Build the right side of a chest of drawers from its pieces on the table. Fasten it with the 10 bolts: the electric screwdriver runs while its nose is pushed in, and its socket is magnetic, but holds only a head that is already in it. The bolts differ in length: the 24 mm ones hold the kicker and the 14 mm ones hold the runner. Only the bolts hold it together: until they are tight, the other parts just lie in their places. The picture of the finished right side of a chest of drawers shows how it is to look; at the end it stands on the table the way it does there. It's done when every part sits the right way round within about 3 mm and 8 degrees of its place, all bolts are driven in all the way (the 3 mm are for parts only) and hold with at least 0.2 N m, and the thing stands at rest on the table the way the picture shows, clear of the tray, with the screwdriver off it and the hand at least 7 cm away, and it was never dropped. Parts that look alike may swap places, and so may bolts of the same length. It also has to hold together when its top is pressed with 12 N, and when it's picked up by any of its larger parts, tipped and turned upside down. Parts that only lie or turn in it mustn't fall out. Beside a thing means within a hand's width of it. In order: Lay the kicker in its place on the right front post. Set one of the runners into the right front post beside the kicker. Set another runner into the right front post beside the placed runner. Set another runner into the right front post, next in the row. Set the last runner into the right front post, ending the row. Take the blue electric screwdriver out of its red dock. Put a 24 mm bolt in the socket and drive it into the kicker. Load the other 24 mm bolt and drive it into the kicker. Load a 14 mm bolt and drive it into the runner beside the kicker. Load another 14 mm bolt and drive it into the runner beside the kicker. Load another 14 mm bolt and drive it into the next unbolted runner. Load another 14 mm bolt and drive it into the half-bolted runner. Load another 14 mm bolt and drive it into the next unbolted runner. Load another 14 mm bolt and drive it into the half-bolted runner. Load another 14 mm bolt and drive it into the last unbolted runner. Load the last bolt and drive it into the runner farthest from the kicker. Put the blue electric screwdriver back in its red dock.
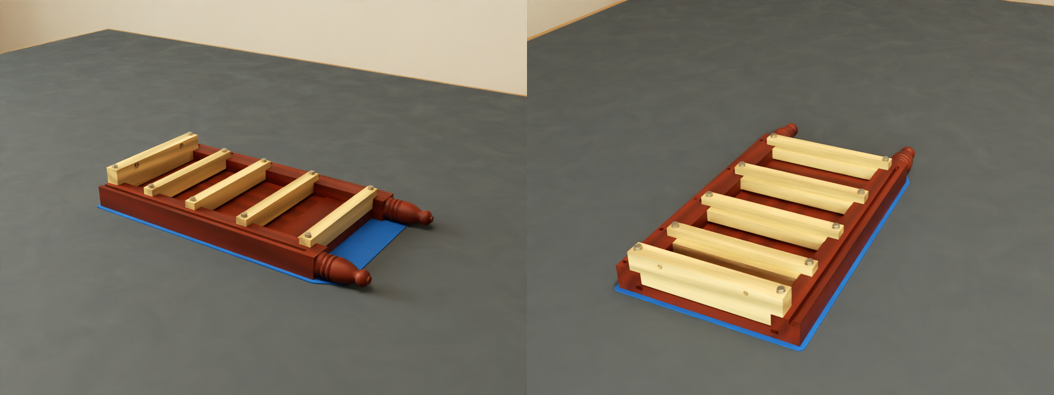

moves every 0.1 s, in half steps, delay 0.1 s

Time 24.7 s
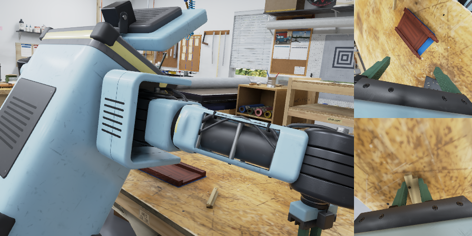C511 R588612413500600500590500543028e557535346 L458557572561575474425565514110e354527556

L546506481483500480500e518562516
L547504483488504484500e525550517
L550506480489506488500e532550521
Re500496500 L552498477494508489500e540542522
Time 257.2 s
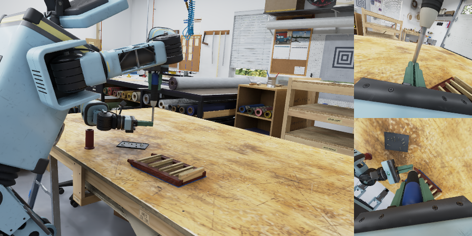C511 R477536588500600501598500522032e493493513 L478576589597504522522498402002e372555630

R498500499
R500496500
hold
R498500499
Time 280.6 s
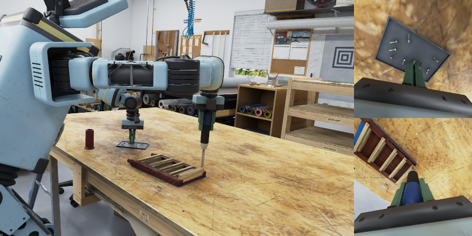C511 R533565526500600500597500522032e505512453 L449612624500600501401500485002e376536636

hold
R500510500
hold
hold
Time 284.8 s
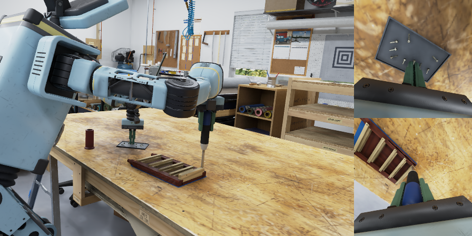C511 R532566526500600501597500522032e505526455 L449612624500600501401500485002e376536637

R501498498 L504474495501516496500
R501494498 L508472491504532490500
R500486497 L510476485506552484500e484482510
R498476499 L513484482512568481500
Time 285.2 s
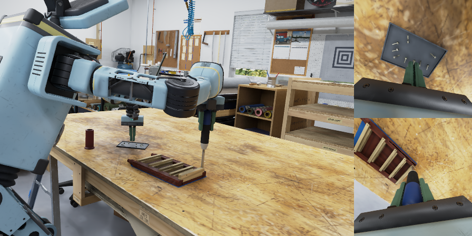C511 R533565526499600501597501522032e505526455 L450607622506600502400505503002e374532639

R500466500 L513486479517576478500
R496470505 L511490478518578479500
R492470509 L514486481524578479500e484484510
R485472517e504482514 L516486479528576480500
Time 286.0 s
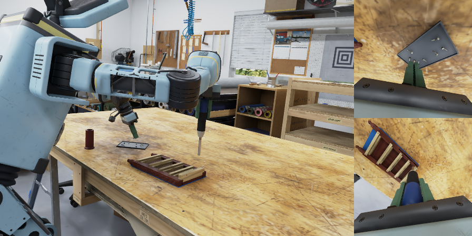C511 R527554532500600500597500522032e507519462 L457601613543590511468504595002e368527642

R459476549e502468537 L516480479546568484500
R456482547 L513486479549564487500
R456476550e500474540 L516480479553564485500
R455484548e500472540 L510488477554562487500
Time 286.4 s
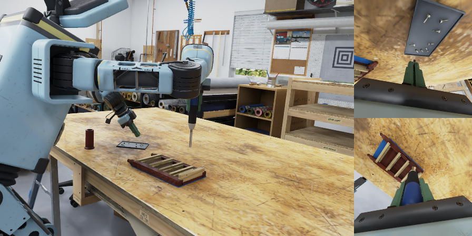C511 R518549543500600500597500522032e507513470 L460596608560579515517469594002e369523642

R458476548 L514480478557558486500
R458476545e496478544 L513482479560554489500e522482493
R458476545e493466542 L513480479563552489500
R459478547 L511482478566548489500
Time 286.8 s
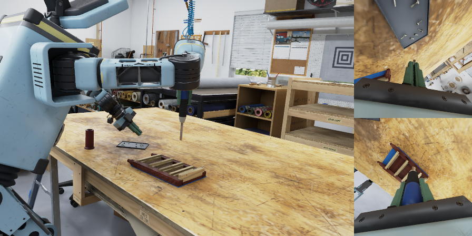C511 R508544554500600500597500522032e506507480 L463592603574565517547431555002e374519640

R458478548 L510484480569546489500
R458480545 L511484478569542491500e523504489
R458478545 L511480478572538491500e514522493
R458478548e485474548 L511480478575536491500e508532494
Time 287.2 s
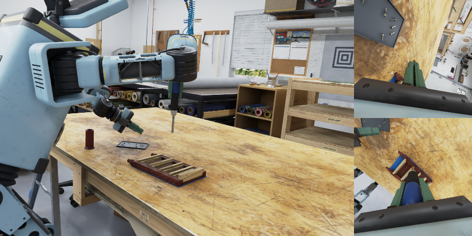C511 R499540564500600500597500522032e504504491 L465588598585548520550413495002e378520638

R458478548e479460545 L511482478577532491500e511534491
R458476548 L511480478579528492500e513530488
R458480548 L509484478580524493500e515530489
R461480548 L509480478582522492500e516528488
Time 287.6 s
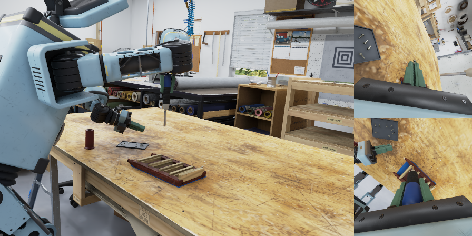C511 R490536575500600500597500522032e499497502 L468584593593529522536432436002e381527635

R460482545 L510480477582518492500e515530486
R463482539 L513478479578512494500e512530486
R469488532 L515480483566508494500e516518485
R480494523 L521482489552506495500e513514488
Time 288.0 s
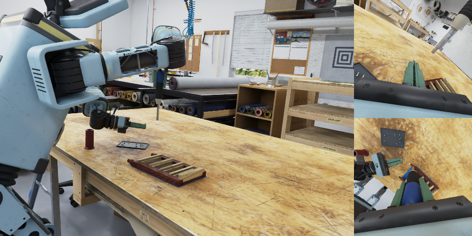C511 R481532584500600500597500522032e494495511 L470579589597511522524479405002e385532632

R489498512 L530484497530504497500e507510492
R496502505 L530488505511500499500
L524490506
L514494502
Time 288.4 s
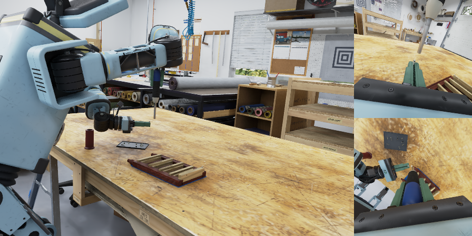C511 R479532587500600500597500522032e493495513 L476576588597504522522498403002e387533631

hold
L502500501
hold
L500500500
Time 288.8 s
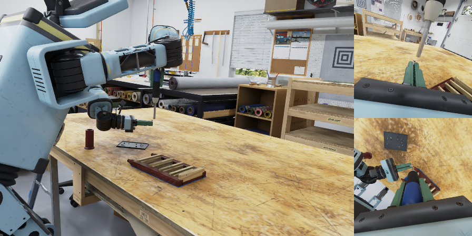C511 R479532587500600500597500522032e493495513 L477576589597504522522498403002e387533631

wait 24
R497498500
R492500503
R489500506
R489502506
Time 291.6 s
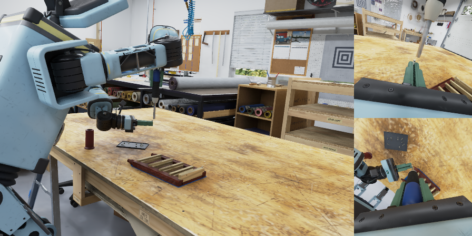C511 R478533587500600500597500522032e493495514 L477576589597504522522498403002e387533631

R490504505
hold
hold
hold
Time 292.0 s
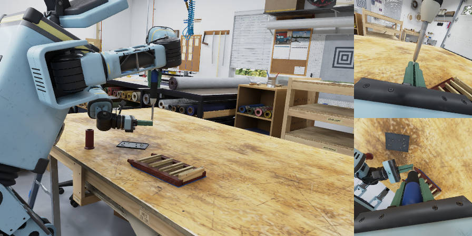C511 R477534588500600500597500522032e492495514 L477576589597504522522498403002e387533631

hold
hold
hold
hold
hold
hold
hold
hold
hold
R501498498
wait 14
R500502500
R500506500
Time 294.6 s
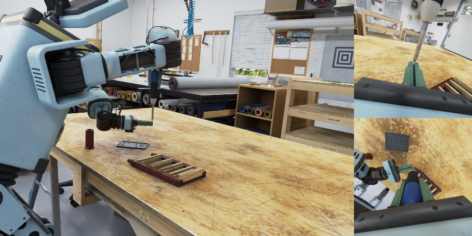C511 R477534588500600500597500522032e492495514 L477576589597504522522498403002e387533631

R498508499
R497508500
R499508502
R499510502 L500494500
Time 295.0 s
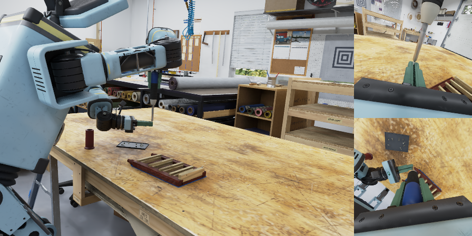C511 R477535588500600500597500522032e492496514 L477576589597505522522498403002e387533631

R500512500
R500512500
L501496498501502498500
hold
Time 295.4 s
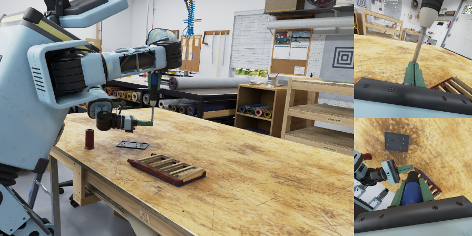C511 R477536588500600500597500522032e493497514 L477576589597505522522498403001e387532631

hold
hold
R500498500
R500494500
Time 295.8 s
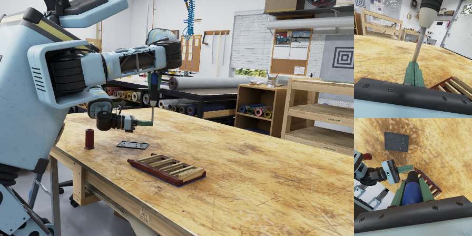C511 R477536588500600500597500522032e492496514 L477576589598505521522498402000e387532631

hold
hold
hold
hold
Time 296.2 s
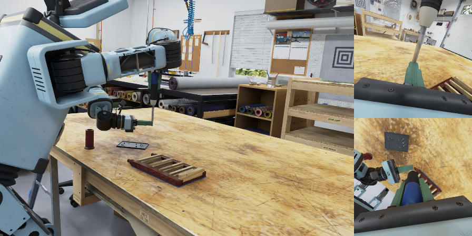C511 R477535588500600500597500522032e493496514 L477576589598504522522498402000e387532631

hold
L498500499500500500514
hold
L500500500
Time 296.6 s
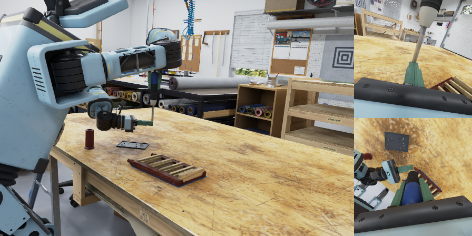C511 R477536588500600499597500522032e492496515 L477576589598504522522498402012e387532631

hold
R500496500
hold
hold
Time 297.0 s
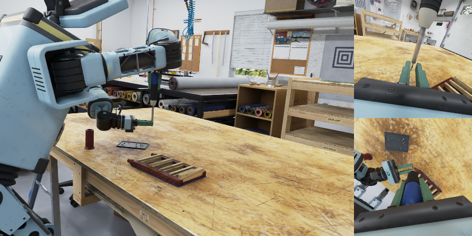C511 R477536588500600500597500522032e493496514 L477576589598504521522498402014e387532631

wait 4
R500496500
R500492500
R498488499
R498486499
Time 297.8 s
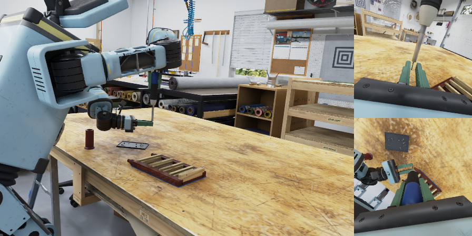C511 R477535588500600500597500522032e492496514 L477576589598504521522498402014e387532631

R498482499
R500476500
R500474500
R499476502
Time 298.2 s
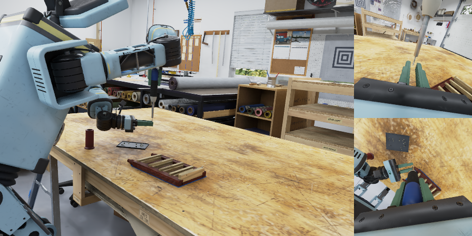C511 R477530588500600500597500522032e492494515 L477576589598504521522498402014e387532631

R499480502
R500484500
R501490498
hold
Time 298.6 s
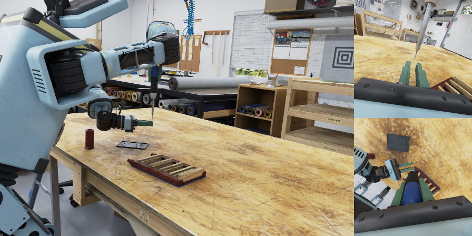C511 R477527588500600500597500522032e491492515 L477576589598504521522498402014e387532631

R500498500
hold
hold
hold
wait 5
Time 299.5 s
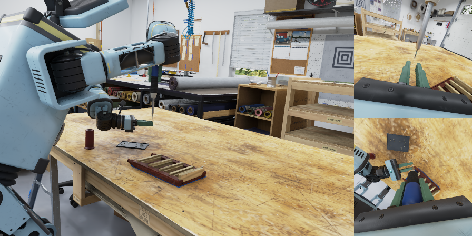C511 R477527588500600500597500522032e491492515 L477576589598504521522498402014e387532631

hold
hold
hold
hold
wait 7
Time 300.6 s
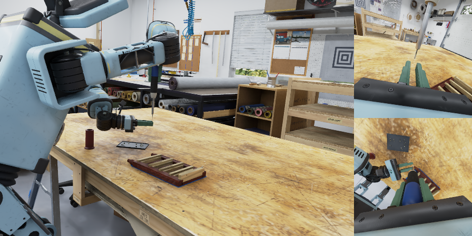C511 R477527588500600500597500522032e491492515 L477576589598504521522498402014e387532631

hold
hold
hold
hold
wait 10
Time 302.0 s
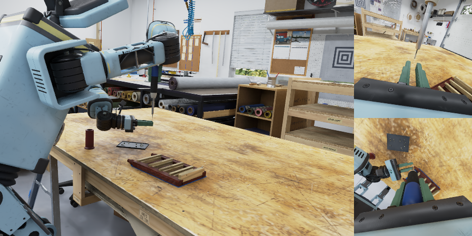C511 R477527588500600500597500522032e491492515 L477576589598504521522498402014e387532631

hold
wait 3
R500498497 L497500500
R505500488e505490486 L489498498
R508504475 L480498496499500502496
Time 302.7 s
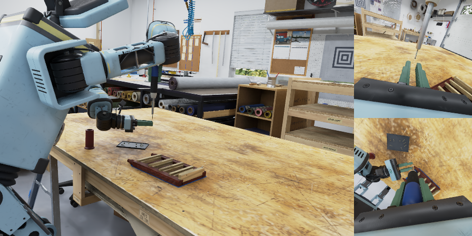C511 R477528587500600500597500522032e491491514 L476576589598504521522498402014e386533631

R516510458 L470502495493498505500
R523512446e532502446 L466502502484498510500e477488511
R530522436 L469516510470496519500
R528520432 L477520520459492528500
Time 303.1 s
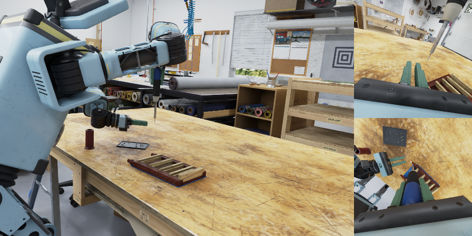C511 R482531576500600501597500522032e498492502 L470577589596515522524488404010e381531635

R528524429 L477528523453490533500
R528520426 L479524524453488533500e469468520
R528522423 L479526524453484536500
R528524423 L482524524453480536500
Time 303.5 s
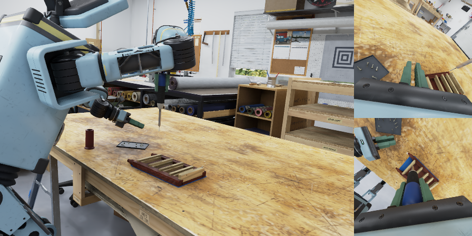C511 R488536560500600501597500522032e504497485 L465583595586547520540463416010e374525639

R529524427 L479526524456476535500
R530520430 L478524526457472537500
R530520430 L476524524461470538500
R531522429 L477522523464470538500
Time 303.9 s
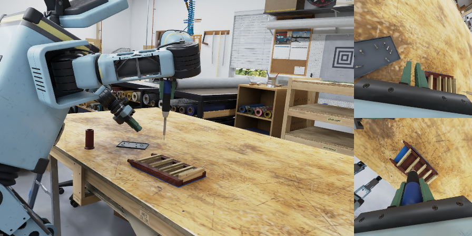C511 R494542543500600500597500522032e506502468 L460588600565574516566454441010e372519641

R531522429 L476524524466466539500e510470498
R531520429e492512424 L475522523468464539500
R531520426 L475520523470462540500
R531518426 L473518524474460541500
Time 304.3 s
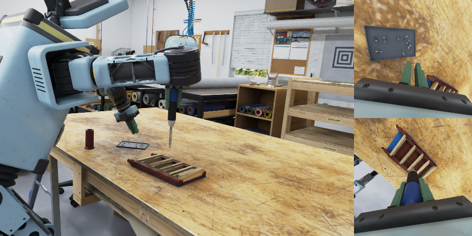C511 R501547527500600501597500522032e504506451 L455593606536593509590467473010e374515640

R529522427 L472520523479460542500
R528522429 L473520522481462539500
R525522432 L476524524487468533500
R523520438 L478530526492476525500
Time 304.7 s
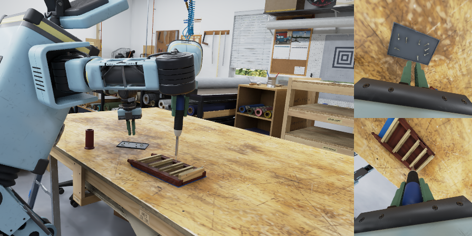C511 R507553511500600500597500522032e499510435 L450598611506600502600494503010e379517638

R520518451 L479536530495486514500
R515516462 L482536529
R511512475 L487530523e493508502
R508506485 L492518515
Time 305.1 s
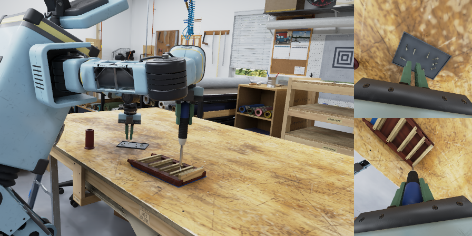C511 R511557502500600500597500522032e495512427 L446605617500600500600500509010e378521638

R504502493
L497504500
L500500500
hold
hold
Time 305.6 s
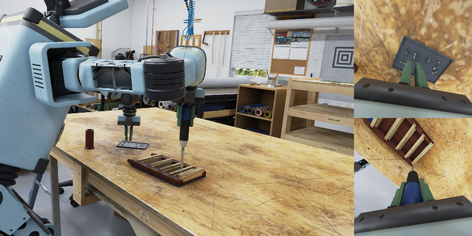C511 R511557501500600500597500522032e494512427 L445607618500600500600500509010e377521638

hold
hold
hold
hold
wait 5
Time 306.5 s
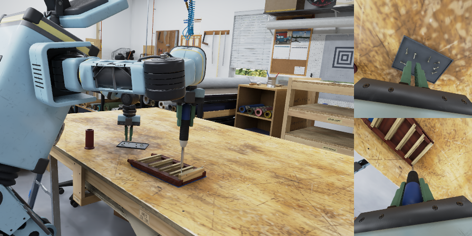C511 R511557501500600500597500522032e494512427 L445607618500600500600500509010e377521638

hold
hold
hold
hold
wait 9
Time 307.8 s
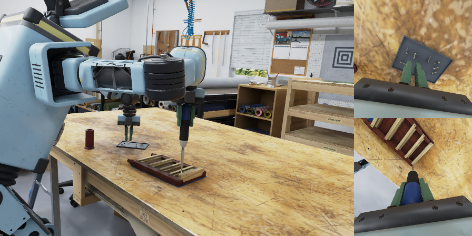C511 R511557501500600500597500522032e494512427 L445607618500600500600500509010e377521638

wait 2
L499500502
L499504504
L500508506
L500508506
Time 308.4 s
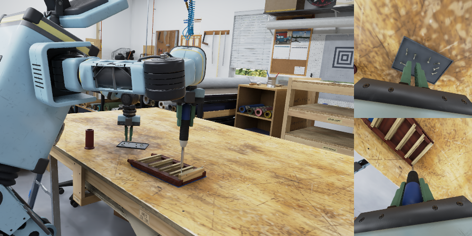C511 R511557501500600500597500522032e494512427 L445607619500600500600500509010e377522638

L499506504
L498506506
L499508507
L499508507
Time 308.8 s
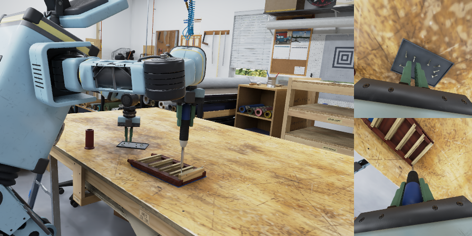C511 R511557501500600500597500522032e494512427 L445609620500600500600500509010e377523638

L499508504
L500510503
L500512500
L500510500
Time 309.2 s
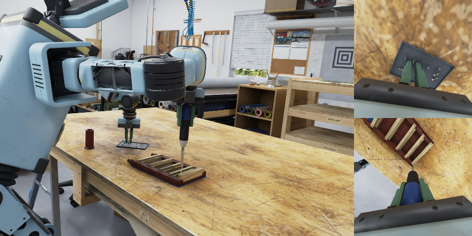C511 R511557501500600500597500522032e494512427 L445611620500600500600500509010e377524638

L500510500
L502510501
L502508501
L500500500
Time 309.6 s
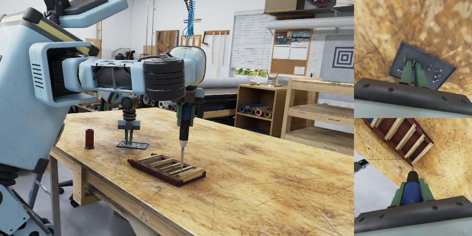C511 R511557501500600500597500522032e494512427 L445613620500600500600500509009e378525638

hold
hold
hold
hold
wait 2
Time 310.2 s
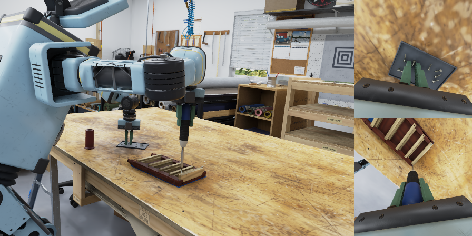C511 R511557501500600500597500522032e494512427 L445612620500600500600500509010e378525638

L499500502500500500497
hold
hold
L500500500500500500497
hold
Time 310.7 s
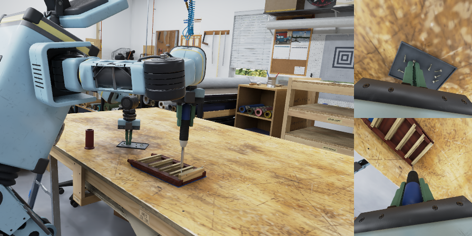C511 R511557501500600500597500522032e494512427 L445612621500600500600500509002e377525638

hold
hold
hold
L500500500500500500505
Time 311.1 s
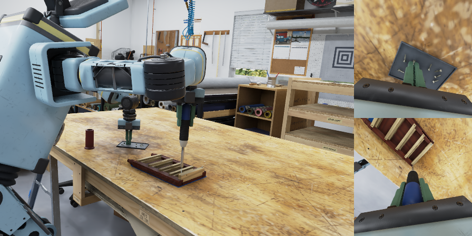C511 R511557501500600500597500522032e494512427 L445612621500600500600500509002e377525638

hold
hold
hold
hold
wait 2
